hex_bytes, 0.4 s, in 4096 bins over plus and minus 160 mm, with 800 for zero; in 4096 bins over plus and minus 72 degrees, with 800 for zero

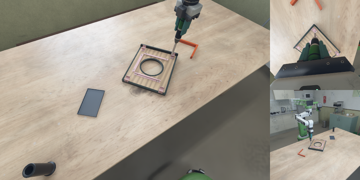R 218 344 540, 5 100 8, 54 4 -84, 31. Base. Head -31 59. Camera 561, 0 86 51, 100 0 0

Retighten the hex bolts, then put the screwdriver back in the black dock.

7F180F854800800800FFA800800800800800
